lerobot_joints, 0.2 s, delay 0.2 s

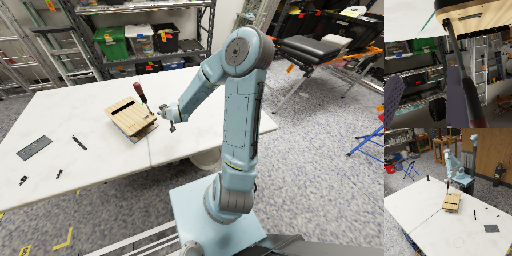R joints 26 31 48 135 16 -38 -20, 543 154 175, 74 40 -54, -48 88 0, 48. Torso joints 451. Base. Camera 11 159 672, 59 -21 -78, -34 -94 0
{"j1.pos": 26.3, "j2.pos": 30.6, "j3.pos": 48.4, "j4.pos": 135.1, "j5.pos": 15.7, "j6.pos": -37.8, "j7.pos": -19.9, "grip.pos": 67, "t1.pos": 451.0, "forward.pos": 0.0, "left.pos": 0.0, "turn_left.pos": 0.0}

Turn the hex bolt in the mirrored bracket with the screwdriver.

{"j1.pos": 36.0, "j2.pos": 17.7, "j3.pos": 56.8, "j4.pos": 130.3, "j5.pos": 7.6, "j6.pos": -18.3, "j7.pos": -17.5, "grip.pos": 66, "t1.pos": 451.0, "forward.pos": 0.0, "left.pos": 0.0, "turn_left.pos": 0.0}
